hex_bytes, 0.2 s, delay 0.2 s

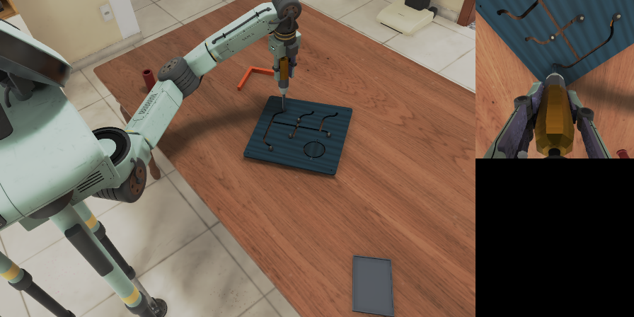R 55 827 1053, -6 99 9, -84 0 -54, 33. Base. Camera 1014, -8 76 65, 99 11 0

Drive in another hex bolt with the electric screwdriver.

80C8047B28047E7800FFF800800800
